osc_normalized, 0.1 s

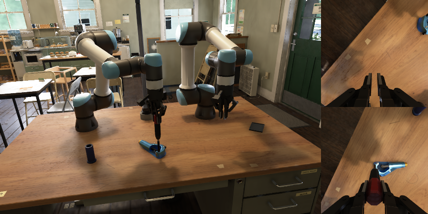R 521 16 230, 1 1 -100, -87 -50 -1, 27. L 554 334 231, 1 0 -100, -72 -69 -1, 12. Camera 1472 -83 659, -92 12 -37, 14 99 -4

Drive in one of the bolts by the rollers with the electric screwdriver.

[0.000, 0.000, 0.013, 0.000, 0.000, 0.000, 0.99, 0.000, 0.000, 0.000, 0.000, 0.000, 0.000, 0.72]
